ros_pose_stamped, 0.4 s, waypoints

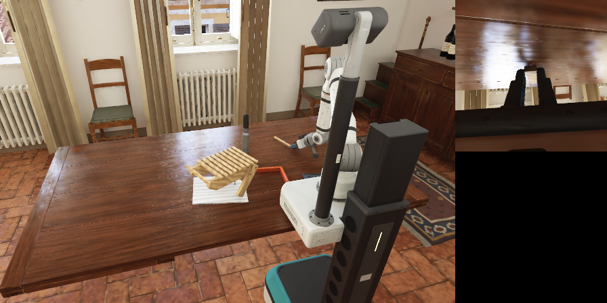R 581 -65 18, 74 26 -62, -33 94 0, 15. Base. Camera -794 689 874, 84 -22 -50, -25 -97 0
pose: {position: {x: 0.5808, y: -0.0652, z: 0.0184}, orientation: {x: -0.150, y: 0.886, z: 0.073, w: 0.432}}
gripper: {position: 0.0151}
base: {forward: 0.0000, left: 0.0000, turn_left: 0.000}

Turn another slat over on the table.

pose: {position: {x: 0.6057, y: -0.0663, z: 0.0761}, orientation: {x: -0.333, y: 0.889, z: 0.112, w: 0.295}}
gripper: {position: 0.0112}
